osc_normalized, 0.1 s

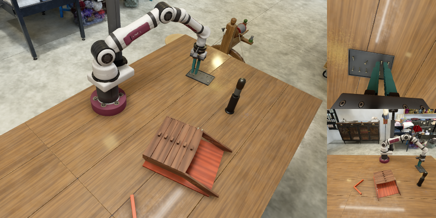R 165 495 34, 0 0 -100, -98 -22 0, 10. Camera 682 -484 829, -41 56 -72, 75 65 8

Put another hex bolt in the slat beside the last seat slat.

[0.002, -0.007, -0.029, 0.000, 0.000, 0.000, 0.75]
